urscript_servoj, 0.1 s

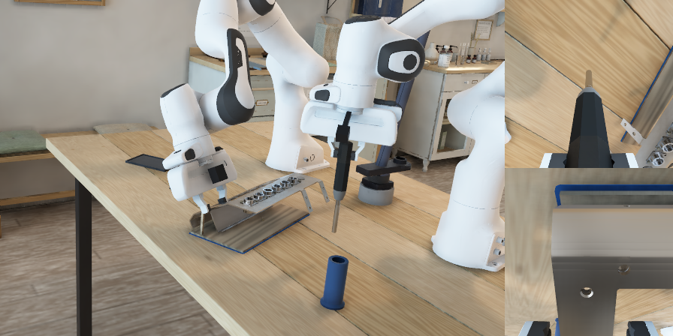R joints -1 44 36 108 10 32 -95, 573 35 85, -19 46 -87, -92 -39 0, 52. L joints 19 -31 0 161 1 50 -121, 381 242 253, -1 -1 -100, 65 -76 0, 28. Camera 1229 1119 595, -54 -78 -31, -83 55 8
servoj([-0.0127, 0.7603, 0.6310, 1.8920, 0.1722, 0.5662, -1.6524]) # right
rq_move(90) # right
servoj([0.3399, -0.5348, 0.0062, 2.8150, 0.0238, 0.8672, -2.1089]) # left
rq_move(166) # left

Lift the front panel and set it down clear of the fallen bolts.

servoj([-0.0095, 0.7655, 0.6292, 1.8893, 0.1705, 0.5635, -1.6520]) # right
servoj([0.3401, -0.5365, 0.0061, 2.8138, 0.0238, 0.8700, -2.1091]) # left
rq_move(255) # left
